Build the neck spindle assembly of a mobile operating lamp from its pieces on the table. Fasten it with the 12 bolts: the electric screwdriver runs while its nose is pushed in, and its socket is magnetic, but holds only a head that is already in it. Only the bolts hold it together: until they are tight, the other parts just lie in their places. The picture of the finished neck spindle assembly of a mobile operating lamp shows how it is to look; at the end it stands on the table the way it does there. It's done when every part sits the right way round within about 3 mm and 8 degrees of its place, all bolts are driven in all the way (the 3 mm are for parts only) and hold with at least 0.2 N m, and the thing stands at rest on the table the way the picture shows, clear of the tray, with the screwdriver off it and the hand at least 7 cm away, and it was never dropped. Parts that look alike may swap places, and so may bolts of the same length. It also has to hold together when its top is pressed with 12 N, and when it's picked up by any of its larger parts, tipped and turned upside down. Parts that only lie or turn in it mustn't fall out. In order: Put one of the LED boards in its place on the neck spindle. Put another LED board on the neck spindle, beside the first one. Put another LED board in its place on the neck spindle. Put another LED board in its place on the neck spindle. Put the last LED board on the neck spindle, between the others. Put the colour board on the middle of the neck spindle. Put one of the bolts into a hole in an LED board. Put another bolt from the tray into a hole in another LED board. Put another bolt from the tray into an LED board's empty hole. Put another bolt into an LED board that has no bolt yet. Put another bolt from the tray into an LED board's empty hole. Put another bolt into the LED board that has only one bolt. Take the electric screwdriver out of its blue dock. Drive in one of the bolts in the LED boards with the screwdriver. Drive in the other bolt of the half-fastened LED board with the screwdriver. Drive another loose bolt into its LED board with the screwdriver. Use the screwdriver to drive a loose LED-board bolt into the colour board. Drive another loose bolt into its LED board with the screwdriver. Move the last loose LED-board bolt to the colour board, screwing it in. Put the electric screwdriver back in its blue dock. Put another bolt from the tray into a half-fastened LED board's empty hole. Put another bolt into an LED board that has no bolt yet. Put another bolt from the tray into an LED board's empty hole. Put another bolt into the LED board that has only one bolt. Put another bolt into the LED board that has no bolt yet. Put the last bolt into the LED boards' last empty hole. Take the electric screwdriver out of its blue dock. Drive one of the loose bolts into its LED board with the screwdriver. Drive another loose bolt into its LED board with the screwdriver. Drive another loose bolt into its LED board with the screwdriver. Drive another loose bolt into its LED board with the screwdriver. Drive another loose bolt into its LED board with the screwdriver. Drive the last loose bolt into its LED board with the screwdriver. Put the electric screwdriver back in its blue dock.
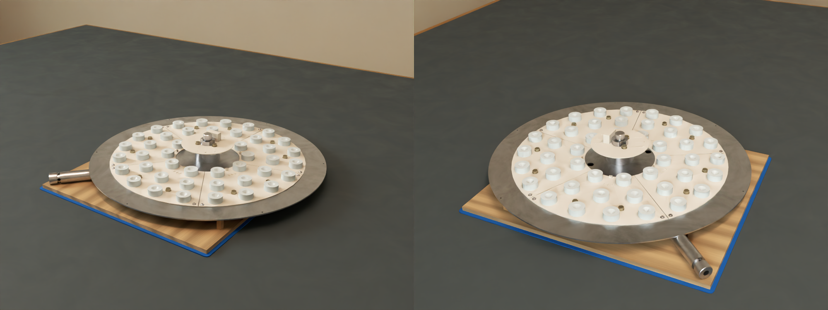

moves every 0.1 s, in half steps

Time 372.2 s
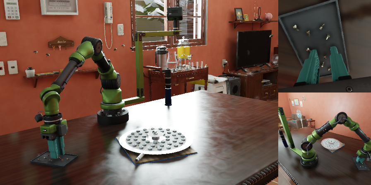C513 R418616502505600496542501591024e447517561

R495494503496500489500
R498496503496500492500
R497496500
hold
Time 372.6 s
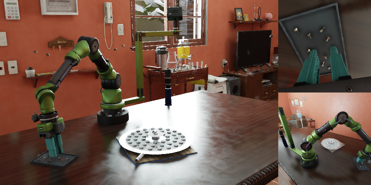C513 R417615503511599494542501591024e443516562

R500500500
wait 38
R500500500500500500486
R500500500500502500500
R500500500500504500500
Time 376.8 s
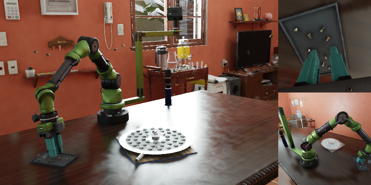C513 R417615503511599494543501590024e444516562

R501502498500504500500
R503506500
R503508500500502500500
R501510498
